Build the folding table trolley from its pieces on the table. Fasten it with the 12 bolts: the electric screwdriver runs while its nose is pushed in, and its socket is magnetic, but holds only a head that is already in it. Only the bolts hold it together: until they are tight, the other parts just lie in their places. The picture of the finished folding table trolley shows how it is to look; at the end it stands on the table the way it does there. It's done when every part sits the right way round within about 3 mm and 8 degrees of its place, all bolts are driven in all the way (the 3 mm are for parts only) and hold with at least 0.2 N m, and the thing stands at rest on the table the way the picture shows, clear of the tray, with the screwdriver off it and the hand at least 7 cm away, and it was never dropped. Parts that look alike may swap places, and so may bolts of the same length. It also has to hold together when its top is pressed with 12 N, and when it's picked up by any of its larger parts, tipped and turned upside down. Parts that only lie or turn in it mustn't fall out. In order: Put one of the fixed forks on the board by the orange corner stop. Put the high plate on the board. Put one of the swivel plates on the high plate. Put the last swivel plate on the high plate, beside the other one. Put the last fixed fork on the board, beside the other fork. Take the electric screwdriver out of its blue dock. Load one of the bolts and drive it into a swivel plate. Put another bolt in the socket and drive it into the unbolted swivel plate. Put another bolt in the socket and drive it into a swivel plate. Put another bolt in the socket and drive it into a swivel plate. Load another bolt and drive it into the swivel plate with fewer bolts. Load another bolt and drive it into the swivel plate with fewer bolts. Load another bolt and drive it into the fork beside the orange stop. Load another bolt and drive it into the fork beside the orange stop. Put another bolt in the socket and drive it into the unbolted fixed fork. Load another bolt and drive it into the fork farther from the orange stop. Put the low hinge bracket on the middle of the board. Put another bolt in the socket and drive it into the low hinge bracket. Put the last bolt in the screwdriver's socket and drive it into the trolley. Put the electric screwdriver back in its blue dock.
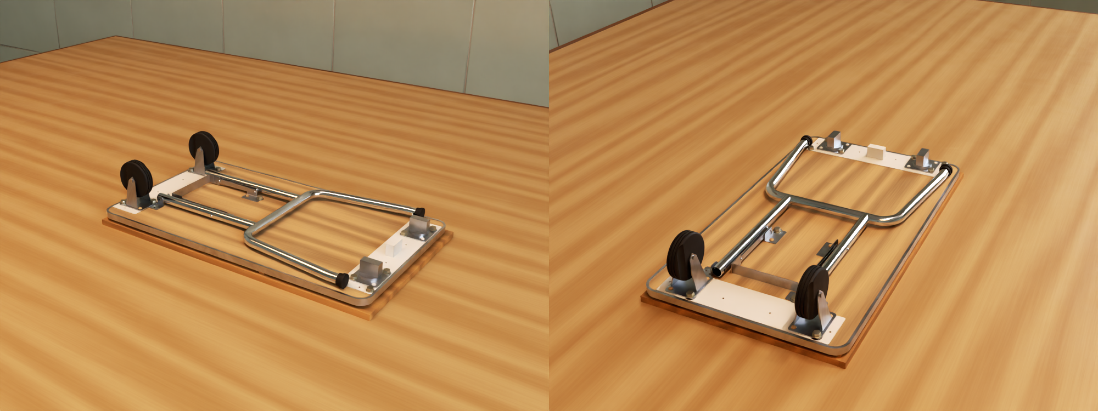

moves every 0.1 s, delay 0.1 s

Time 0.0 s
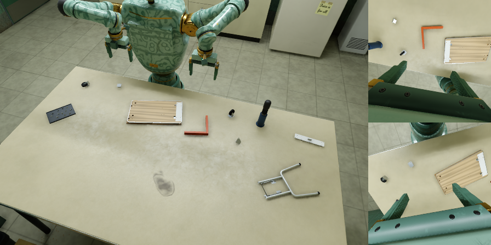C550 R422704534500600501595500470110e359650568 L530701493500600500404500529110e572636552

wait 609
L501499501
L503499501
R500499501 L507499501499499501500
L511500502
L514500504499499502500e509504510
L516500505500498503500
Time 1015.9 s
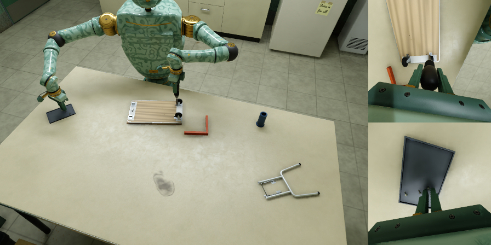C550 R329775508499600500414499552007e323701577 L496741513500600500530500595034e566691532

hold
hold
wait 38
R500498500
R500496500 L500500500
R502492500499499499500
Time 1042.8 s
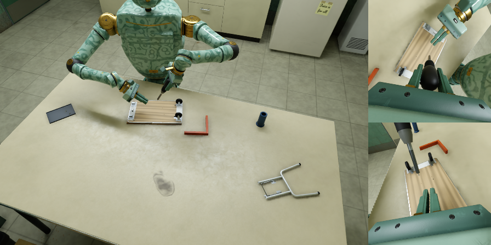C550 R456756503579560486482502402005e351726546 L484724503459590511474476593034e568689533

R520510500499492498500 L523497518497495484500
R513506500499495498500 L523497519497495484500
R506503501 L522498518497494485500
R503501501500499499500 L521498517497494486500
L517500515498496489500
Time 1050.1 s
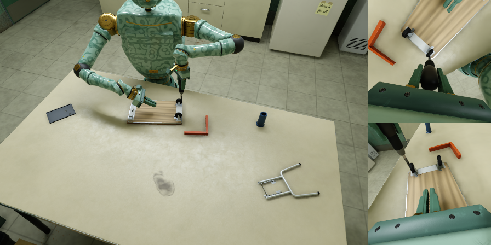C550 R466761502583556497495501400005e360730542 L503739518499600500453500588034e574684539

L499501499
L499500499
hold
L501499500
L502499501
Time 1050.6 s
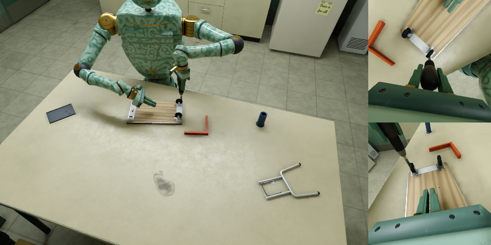C550 R466761502583556497495501400005e360730542 L503740518499600500453500588034e573684538

L501499502
L500499502
L499499501
L498499500
L499499499
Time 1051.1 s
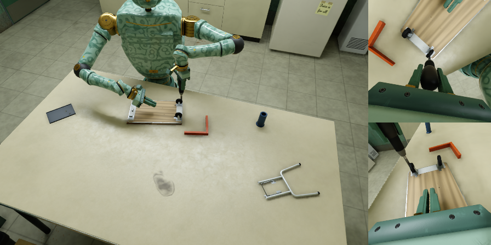C550 R466761502583556497495501400005e360730542 L503740518499600499453500588034e574684539

L500499499
L500500500
L501501501
hold
hold
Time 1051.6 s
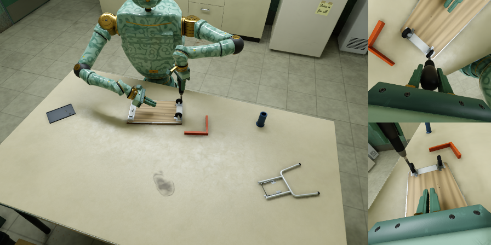C550 R466761502583556497495501400005e360730542 L503740518499600500453500588034e573685538

hold
L500499500500500499500
hold
hold
hold
hold
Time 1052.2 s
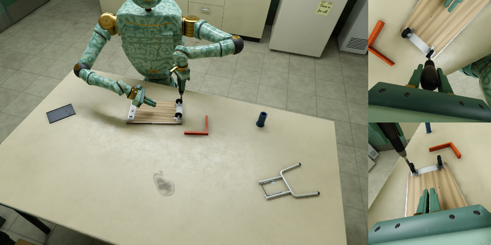C550 R466761502583556497495501400005e360730542 L503740518499600500453500588034e573685538

hold
hold
hold
hold
hold
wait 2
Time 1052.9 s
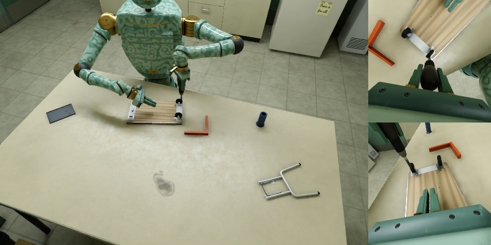C550 R466761502583556497495501400005e360730542 L503740518499600500453500588034e573685538

hold
hold
hold
hold
hold
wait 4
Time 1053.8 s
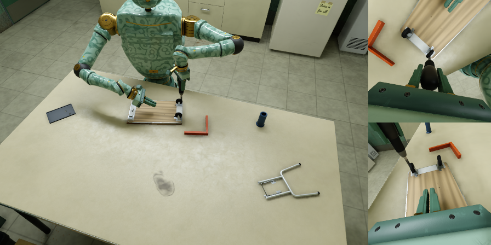C550 R466761502583556497495501400005e360730542 L503740518499600500453500588034e573685538

hold
hold
hold
hold
hold
hold
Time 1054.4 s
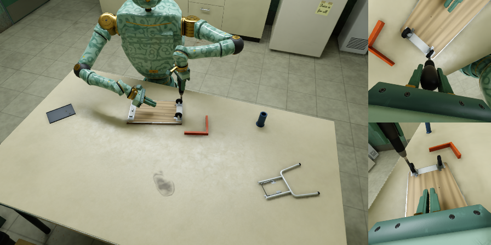C550 R466761502583556497495501400005e360730542 L503740518499600500453500588034e573685538

hold
hold
hold
hold
hold
hold
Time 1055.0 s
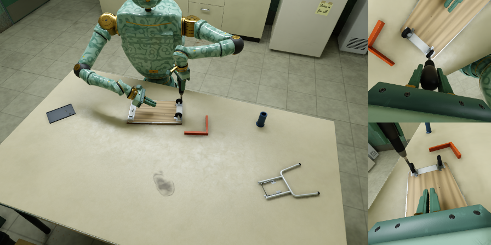C550 R466761502583556497495501400005e360730542 L503740518499600500453500588034e573685538

hold
hold
hold
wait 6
R500496500
R499493500 L500499501
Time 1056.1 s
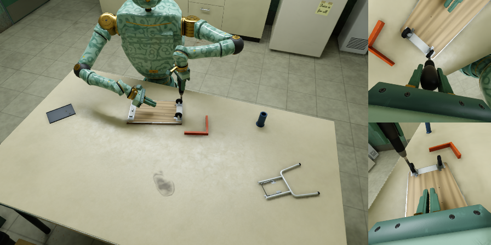C550 R466761502583556497495501400005e360730542 L503740518499600500453500588034e573685538

R500494500 L500500501
L499501500
R502505500 L500502500
R504513500 L500503500
R506518500 L501504500
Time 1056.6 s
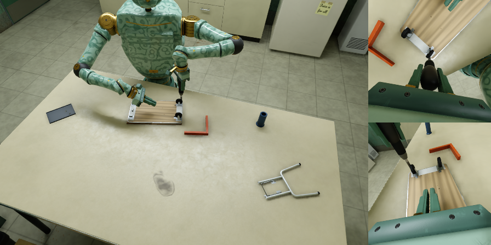C550 R466760502583556497495501400005e360729542 L502741518500600500453500588034e573685538

R507521499 L500504501
R507519500500500501500 L500504501
R505515500 L501504500
R503510501 L501504500
R501506501 L501504501
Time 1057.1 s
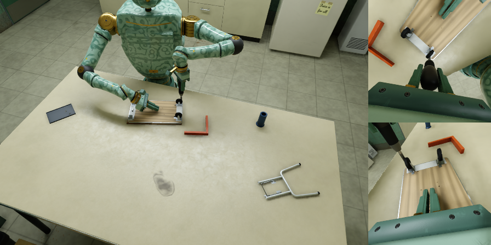C550 R470769502582557497496501400005e365734543 L502742518500600499453500588034e573685538

R500504500 L500504501
R500503500 L500505500
hold
L501505500
L501506500
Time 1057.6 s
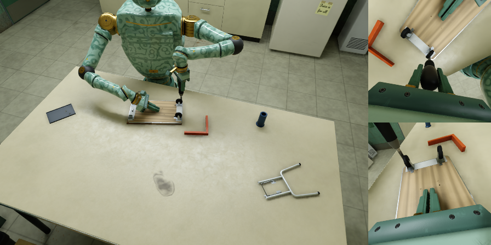C550 R470771502583556497496501400005e365735543 L502742518500600499453501588034e573686538

hold
hold
hold
hold
hold
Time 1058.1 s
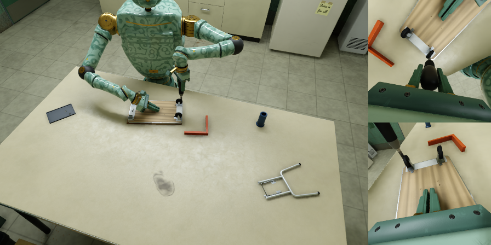C550 R470771502583556497495501400005e365735543 L502742518499600499453501588034e573686538

hold
L501506501
hold
hold
hold
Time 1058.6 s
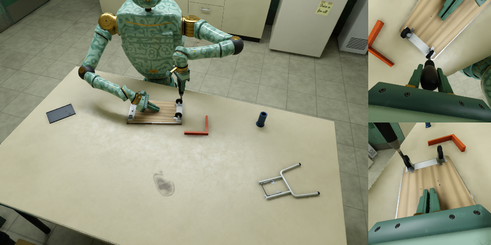C550 R470771502583556497495501400005e365735543 L502742518499600499453501588034e573686538

hold
hold
hold
hold
hold
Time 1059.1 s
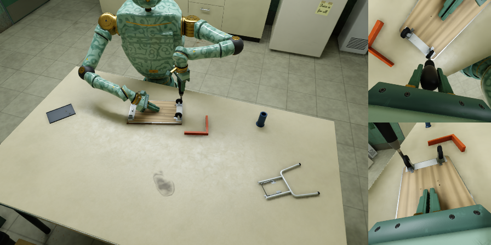C550 R470771502583556497495501400005e365735543 L502742518499600499453501588034e573686538

hold
hold
hold
hold
hold
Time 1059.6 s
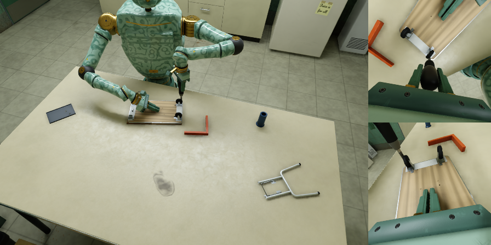C550 R470771502583556497495501400005e365735543 L502742518499600499453501588034e573686538

hold
L500504500
hold
hold
hold
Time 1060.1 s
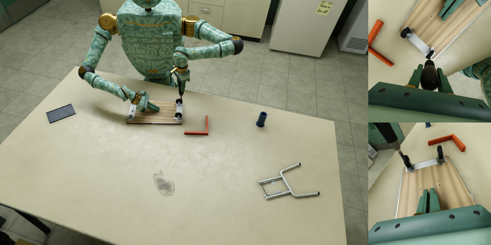C550 R470771502583556497495501400005e365735543 L502742518499600499452501588034e573686538

hold
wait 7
L500503500
L501500500
L501497500
L501493500
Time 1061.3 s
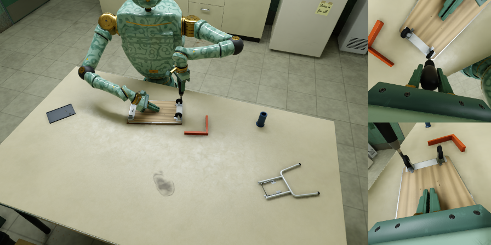C550 R470771502583556497495501400005e365735543 L502742518500600499453501588034e573686538

L500487500
L500477500
L500473501
L500474501
L499477500
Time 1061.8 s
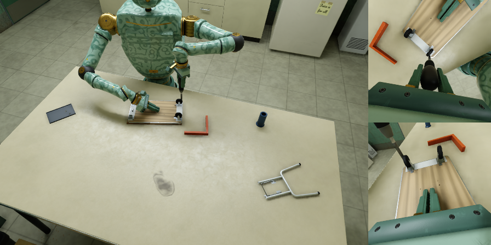C550 R470771502583556497495501400005e365735543 L503734518500600499453500588034e573680539

R500502500 L499482500
L499487501
L500493501
hold
hold
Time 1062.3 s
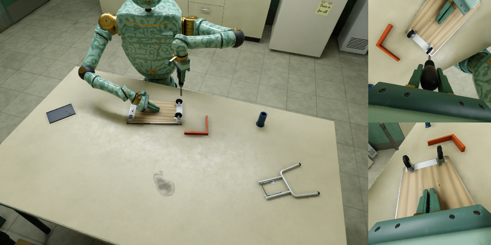C550 R470771502583556497495501400005e365735543 L502725518500600500453500588034e572675539

L500499500
hold
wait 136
Le500495502
Re499499499 Le500484504
Le498474507
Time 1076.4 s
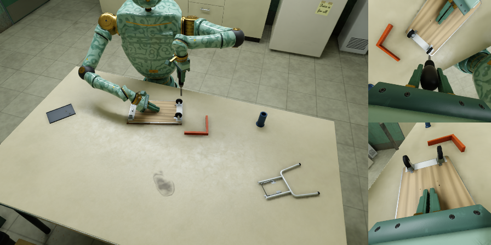C550 R470771502583556497496501400005e365734543 L502725518500600500453500588034e572674539

Le497472508
Le495469509
Le494471509
Le492470510
R500501501 L500495501e493475509
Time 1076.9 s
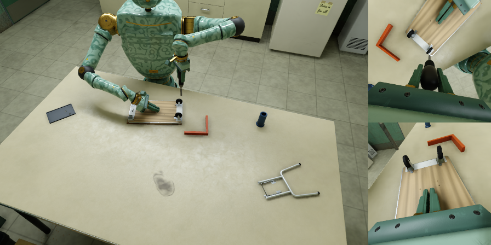C550 R470771502583556497495501400005e365734543 L502725518500600500453500588034e570660543

R500498501 L500489501
R500491501 L500481501
R500482501 L500472502
R500473501 L499462502
R500465501 L500455501e499488510
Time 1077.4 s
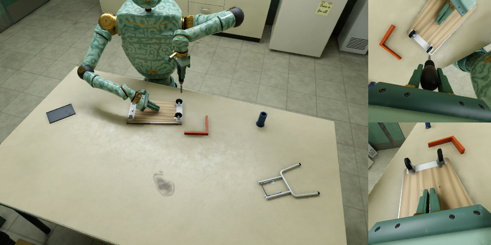C550 R470768502582557497495501400005e364733542 L502718518500600500453500588034e569651548

R500459500 L501454500
R500456499 L501458499e498493505
R499453499 L499466499
R500453500 L499478499e499501497
R500455500 L500487499499500500500
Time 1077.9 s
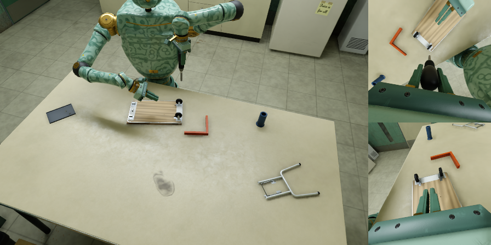C550 R470746502582557497495501400005e362723537 L503696518500600500453500588034e568645552

R500461501
R500469502
R500479502
R501487501
hold
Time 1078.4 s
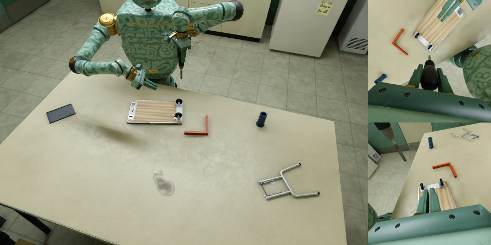C550 R470727502582557497495501400005e362713533 L503693518500600499453501588034e568646551

hold
hold
hold
hold
B501503500
B503508501
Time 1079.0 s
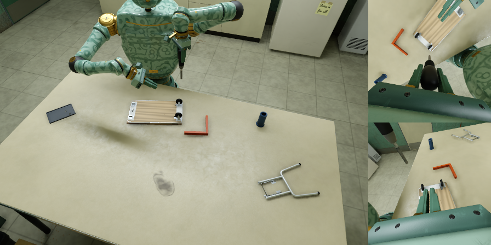C550 R470726502582557497496501400005e362713532 L503693518500600499453501588034e568646551

B505513502
R501500500 B507518503
B509523503
B511529504
B513534505
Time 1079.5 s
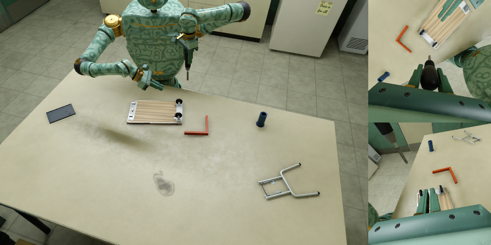C550 R480726498582557498496501400005e371713528 L513693514500600499452501588034e576646549

B514538505
B516543506
B518547507
B519550507
B520553507
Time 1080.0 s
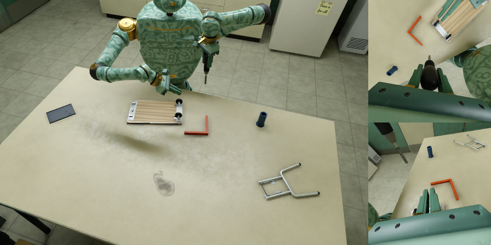C550 R506726489582557499499501400005e394713517 L538693506500600499450501587034e599646542

B521557508
B522560509
B523562509
B524563509
B524565509
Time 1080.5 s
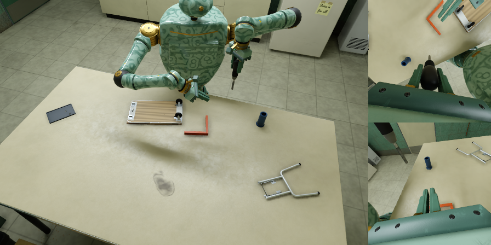C550 R542726478582557502502501400005e428713503 L573693496500600499448501585034e632646534

B524566509
B525567509
B525567509
B525567509
B525567509
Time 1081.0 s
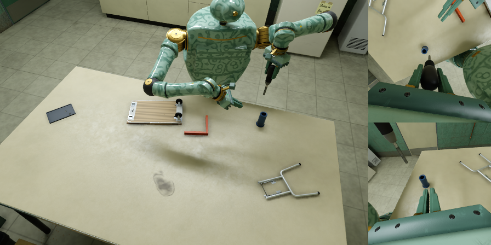C550 R582726467582557505505501400005e467713488 L613693485500600499445501583034e670646526

B525566510
B524564509
B523561509
B522560508
B521556508
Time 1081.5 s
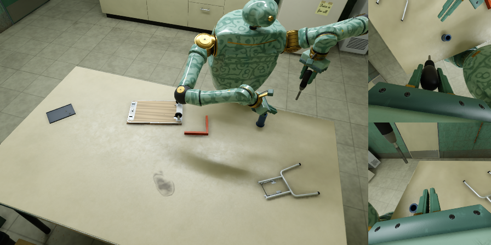C550 R621726457582557508509501400005e507713474 L652693477500600499442501581034e708646519

B520554508
B519550507
B517546506
B516542506
B514538505
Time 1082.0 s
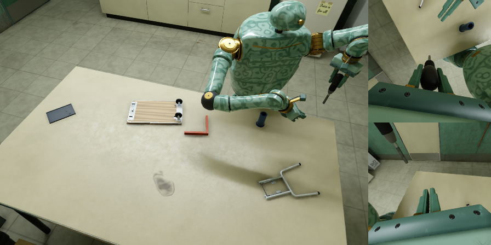C550 R653726450582557510511501401005e539713464 L683693471500600499440501580034e739646515

B513533505
B511529504
B509524503
B507518502
B505513502
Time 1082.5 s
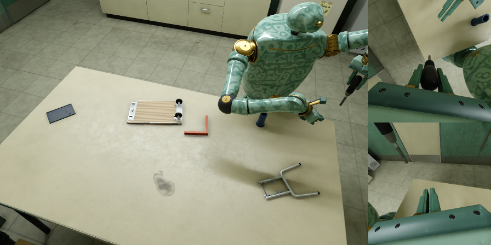C550 R671726447581557511513501401005e558713458 L701693468500600499439501579034e758646512

B502507501
hold
hold
hold
hold
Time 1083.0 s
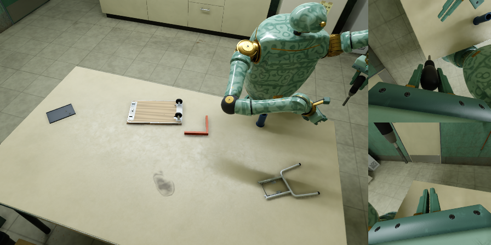C550 R674726446582557511513501401005e562713457 L703693468500600499438501579034e762646512

hold
hold
hold
hold
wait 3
R500503500 L500502500
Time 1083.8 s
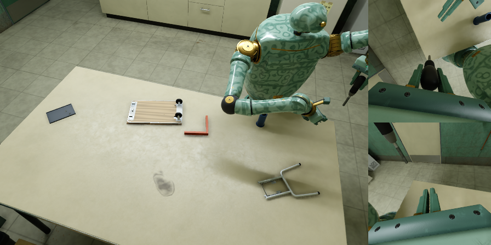C550 R674726446581557511513501401005e562713457 L703693468500600499438501579034e761646512

R500508500e500509498 L500507500
R500510500 L500509500e498503503
R500506500 L500506500
R499499502 Le497495506
L499498503
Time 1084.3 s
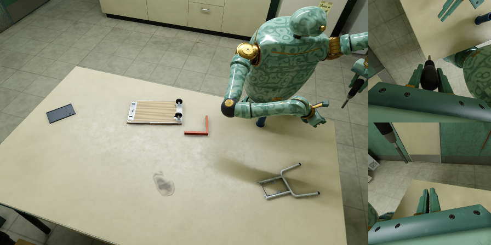C550 R674729446582557511513501401005e562717456 L703697467500600499439501579034e761647513

hold
hold
hold
hold
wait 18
R499500499500500501508
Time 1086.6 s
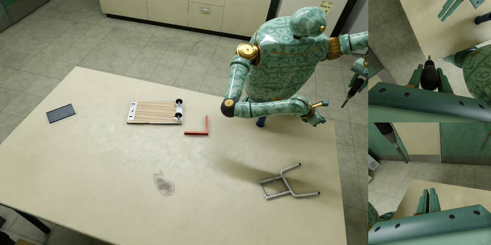C550 R674729446581557511513501401005e562717456 L703697468500600499438501579034e761646513

R496502496499500502500
R491505490499499505525
R484509482498499508500
R479513475497499511535
R474516468497499514500
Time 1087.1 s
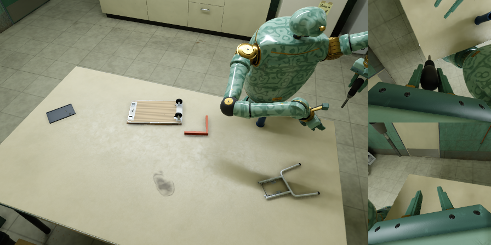C550 R669732440576564511514500401053e561714455 L703697468500600499438501579034e761646513

R471517465497499516528
R470519465496498516500
R470519465496498516505
R470518466496499516500
R468517465496499517500
